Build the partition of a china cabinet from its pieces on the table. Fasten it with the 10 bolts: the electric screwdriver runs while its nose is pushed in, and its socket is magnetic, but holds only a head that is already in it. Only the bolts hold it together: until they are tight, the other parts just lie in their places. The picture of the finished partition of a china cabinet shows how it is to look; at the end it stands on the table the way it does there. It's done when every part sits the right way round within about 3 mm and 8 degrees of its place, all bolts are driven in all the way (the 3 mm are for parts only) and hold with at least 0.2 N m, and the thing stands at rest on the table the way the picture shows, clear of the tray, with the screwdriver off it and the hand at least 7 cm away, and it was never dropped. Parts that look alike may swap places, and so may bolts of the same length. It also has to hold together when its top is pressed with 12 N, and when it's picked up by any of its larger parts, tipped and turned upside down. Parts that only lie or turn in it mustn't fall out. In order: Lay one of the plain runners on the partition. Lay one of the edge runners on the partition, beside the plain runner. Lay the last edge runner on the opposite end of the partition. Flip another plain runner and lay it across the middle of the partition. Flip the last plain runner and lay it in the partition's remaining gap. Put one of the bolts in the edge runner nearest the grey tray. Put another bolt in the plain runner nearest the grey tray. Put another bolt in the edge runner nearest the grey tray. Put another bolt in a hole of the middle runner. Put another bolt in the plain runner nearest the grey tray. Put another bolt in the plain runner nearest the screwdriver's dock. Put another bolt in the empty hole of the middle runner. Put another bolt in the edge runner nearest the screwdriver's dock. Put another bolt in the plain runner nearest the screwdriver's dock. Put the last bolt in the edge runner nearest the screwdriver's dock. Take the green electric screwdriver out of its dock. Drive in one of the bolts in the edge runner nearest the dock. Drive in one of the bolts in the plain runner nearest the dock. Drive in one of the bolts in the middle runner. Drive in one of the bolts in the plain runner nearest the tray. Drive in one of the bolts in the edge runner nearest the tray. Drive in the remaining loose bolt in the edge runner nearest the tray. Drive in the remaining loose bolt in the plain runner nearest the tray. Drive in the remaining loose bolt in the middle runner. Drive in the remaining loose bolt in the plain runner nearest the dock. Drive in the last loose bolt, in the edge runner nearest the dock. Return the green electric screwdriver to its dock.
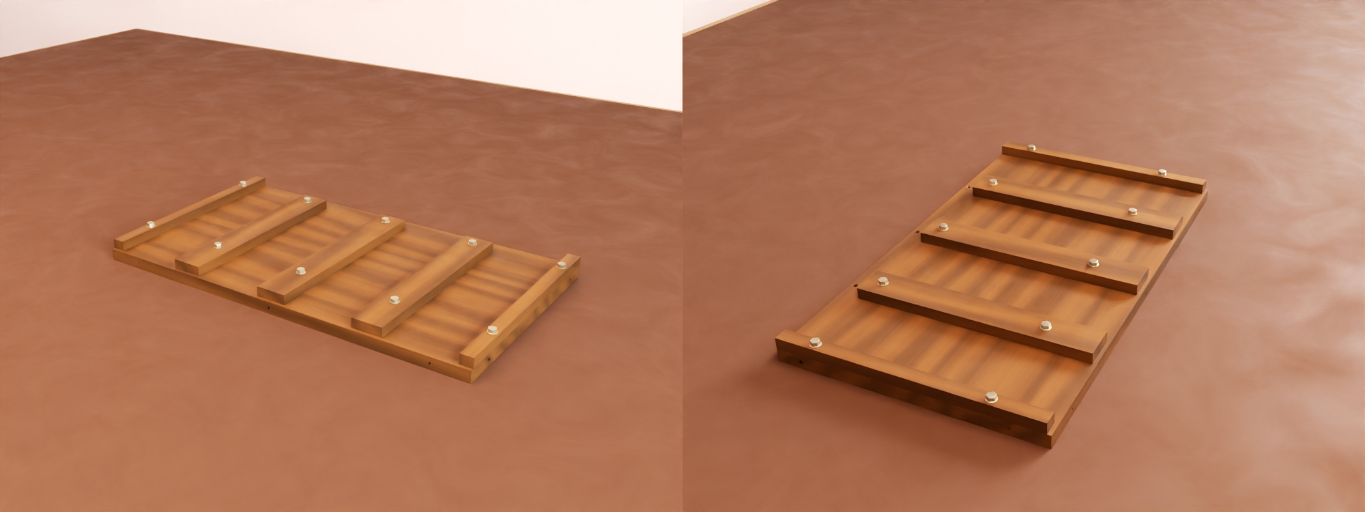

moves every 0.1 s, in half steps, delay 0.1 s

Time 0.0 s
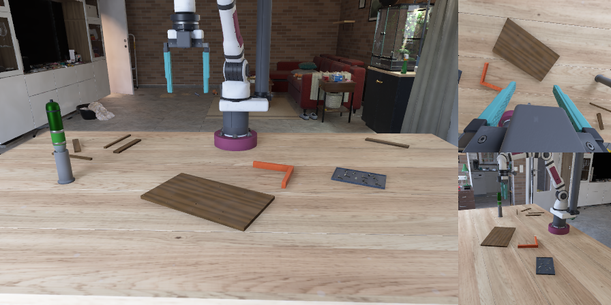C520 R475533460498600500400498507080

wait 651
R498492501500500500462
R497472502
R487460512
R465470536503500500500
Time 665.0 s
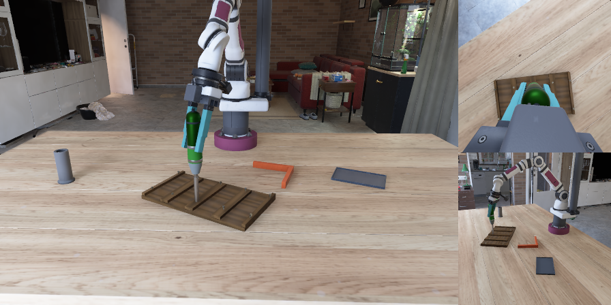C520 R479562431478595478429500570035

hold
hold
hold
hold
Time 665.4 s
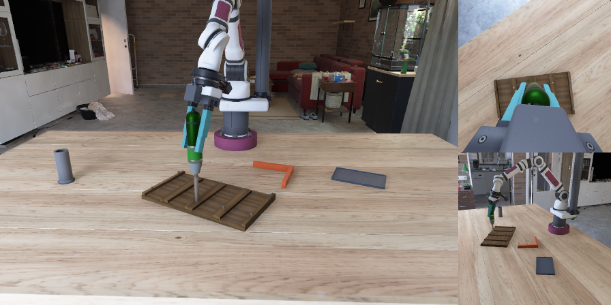C520 R479562431478595478429500570035

hold
hold
hold
hold
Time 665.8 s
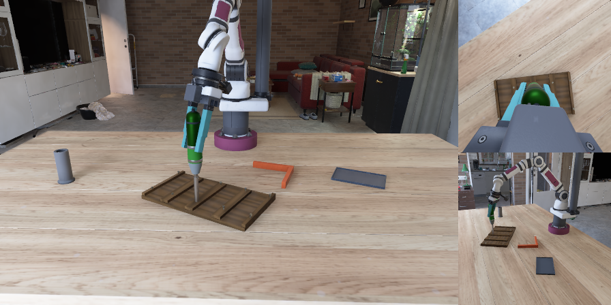C520 R479562431478595478429500570035

hold
hold
hold
R500504500
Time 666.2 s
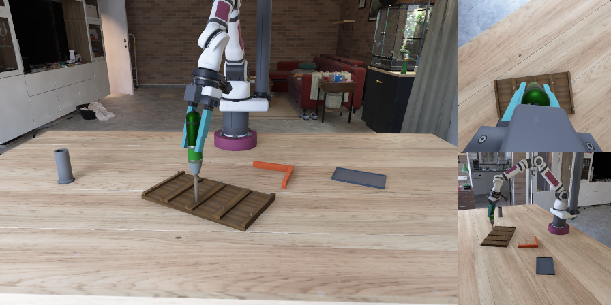C520 R479562431478595478429500570035

R500500500
R500498500
R498498501
R492498499502500493500
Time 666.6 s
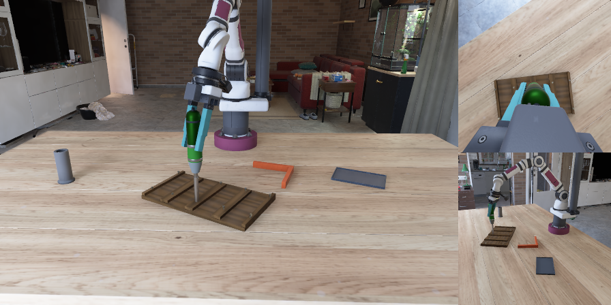C520 R479561431478595478429500570035

R482500493504500485500
R474502492506500481500
R470502490506500478500
R467504490506502478500
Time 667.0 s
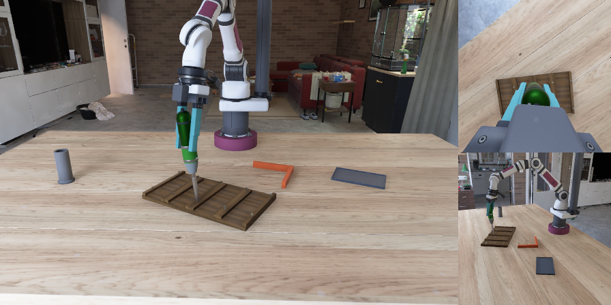C520 R475561430491598482429506570035

R468504487506502478500
R468506487506500478500
R468506487503500478500
R470508487503502478500
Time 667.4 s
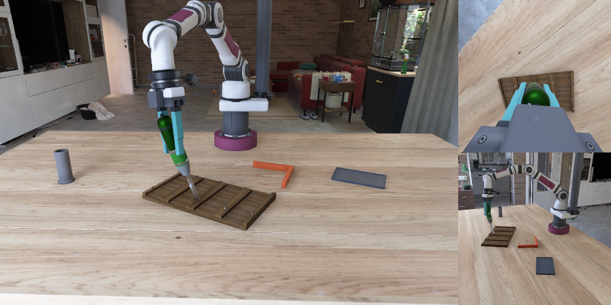C520 R468563427509599489431514571035

R473510488504500479500
R482502493503500488500
R490492497
R498486497498500504500
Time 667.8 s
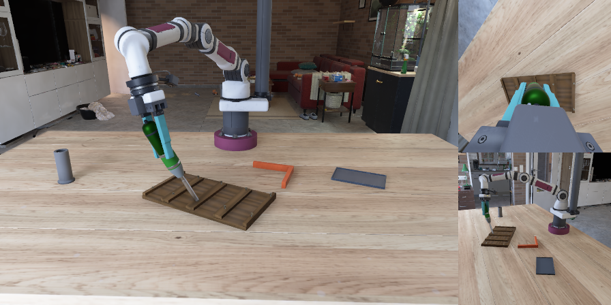C520 R463564425521597491433521572035

R502486499498500507500
hold
hold
hold
